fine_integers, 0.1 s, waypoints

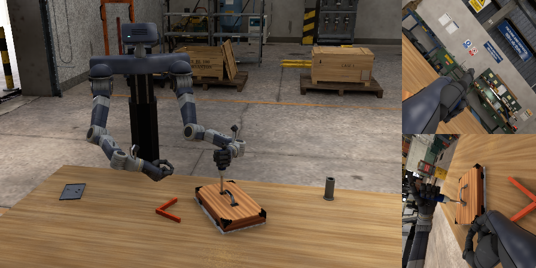R 583 100 162, -53 85 -3, 73 43 -53, 0, tips 18 41 106, 20 50 108, 6 45 63, -10 43 56, -22 42 51. L 701 247 253, 26 -96 8, -95 -27 -14, 0, tips 64 -96 80, 22 -37 74, 5 -36 74, -11 -34 73, -29 -45 76. Base. Camera 2255 -41 946, -92 15 -35, 17 99 -1
58307,10041,16195,-11416,-11409,-3550,0,1769,4065,10567,1984,5032,10790,609,4480,6285,-1044,4261,5596,-2179,4214,5070,70086,24729,25319,12785,-11331,15496,0,6381,-9588,7956,2177,-3747,7358,495,-3569,7381,-1083,-3391,7263,-2869,-4547,7572,0,0,0

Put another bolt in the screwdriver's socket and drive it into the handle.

58293,10070,16214,-11361,-11413,-3635,0,1788,4417,10420,2017,4641,10460,606,4488,6287,-1061,4227,5612,-2134,4213,5058,70061,24726,25109,12737,-11442,15459,0,6388,-9589,7951,2219,-3924,6940,496,-3868,6691,-1131,-3656,6632,-2873,-4493,7379,16,22,2
